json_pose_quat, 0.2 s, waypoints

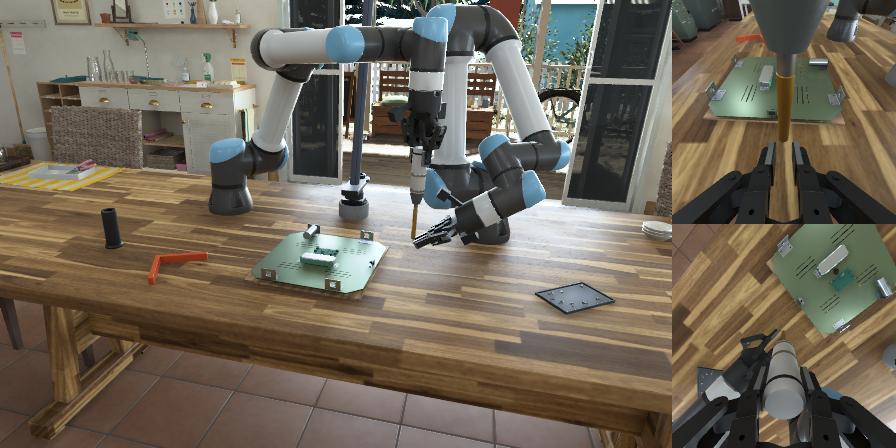R 366 240 1067, 1 -1 -100, -68 -73 0, 35. L 369 266 855, 0 -83 -56, -100 0 0, 18. Camera 1522 347 1338, -90 -24 -37, -26 96 1
{"right": {"position": [0.366, 0.240, 1.067], "rotation": [0.002, 0.931, -0.364, 0.005], "gripper": 0.035}, "left": {"position": [0.369, 0.266, 0.855], "rotation": [0.332, 0.625, -0.624, 0.332], "gripper": 0.018}}

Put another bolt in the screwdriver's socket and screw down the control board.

{"right": {"position": [0.365, 0.241, 1.068], "rotation": [0.001, 0.931, -0.364, 0.005], "gripper": 0.023}}
